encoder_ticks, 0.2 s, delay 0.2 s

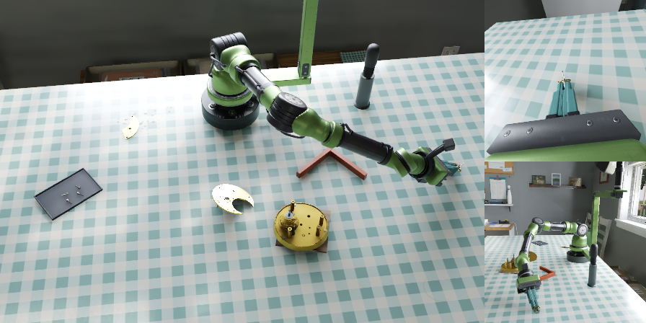R joints -15 79 58 73 -8 30 91, 308 554 778, -26 80 -54, 95 31 0, 2. Camera 1229 -98 1974, -64 7 -76, 11 99 0
1873,2945,2712,2875,1954,2386,3084,2

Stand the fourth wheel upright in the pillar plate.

1872,2933,2711,2880,1957,2388,3090,0
